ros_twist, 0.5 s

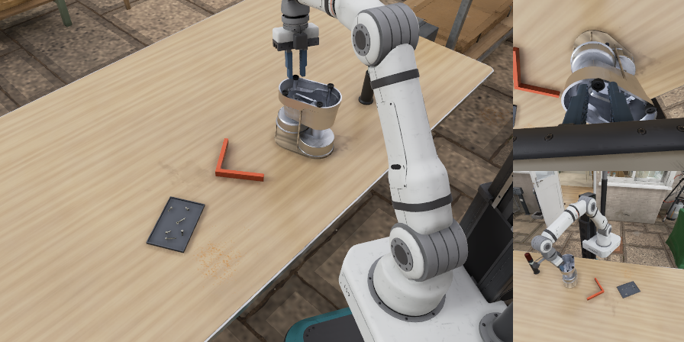R 127 -575 964, -1 25 -97, -100 0 1, 25. Base. Camera 508 372 1679, -19 -65 -74, -96 27 1

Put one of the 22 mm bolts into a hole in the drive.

twist: {linear: {x: 0.000, y: 0.000, z: 0.017}, angular: {x: 0.00, y: 0.00, z: 0.00}}
gripper: {position: 0.025}
cmd_vel: {linear: {x: 0.000, y: 0.000}, angular: {z: 0.000}}
